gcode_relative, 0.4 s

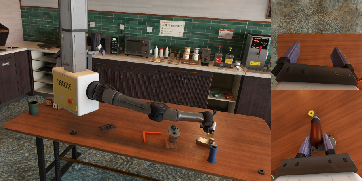R 520 -793 119, 66 9 -74, 14 -99 0, 36. L 546 383 460, 56 15 -82, 26 -97 0, 94. Base. Camera -915 -1294 867, 73 60 -33, 65 -76 6

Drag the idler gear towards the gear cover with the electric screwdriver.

T1 G91 G1 X-6.6 Y6.3 Z0.4 A0.0 B0.3 C3.1 S0.0
